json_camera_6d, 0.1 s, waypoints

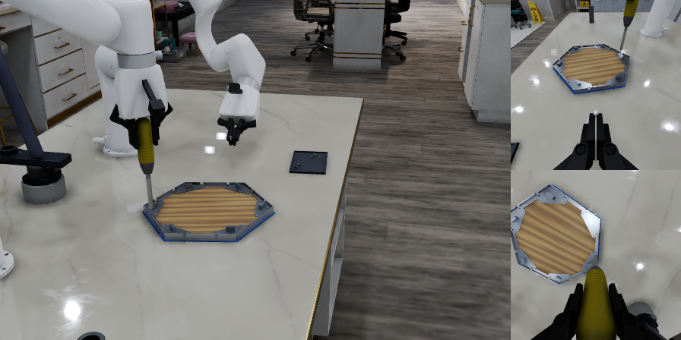R -236 -75 1249, 2 92 39, -87 21 -45, 34. L -58 -92 1556, -19 81 -56, -97 -8 22, 2. Camera 620, -2 -92 -39
{"right": {"position": [-0.236, -0.075, 1.249], "rotation": [0.499, 0.332, -0.800, -0.867, 0.209, -0.453], "gripper": 0.034}, "left": {"position": [-0.058, -0.092, 1.556], "rotation": [-0.136, -0.585, -0.800, -0.972, -0.077, 0.221], "gripper": 0.002}}

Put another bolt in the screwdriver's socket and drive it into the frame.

{"right": {"position": [-0.236, -0.081, 1.248], "rotation": [0.921, 0.138, -0.364, -0.389, 0.367, -0.845], "gripper": 0.000}, "left": {"position": [-0.058, -0.092, 1.556], "rotation": [-0.136, -0.585, -0.800, -0.972, -0.077, 0.221], "gripper": 0.000}}
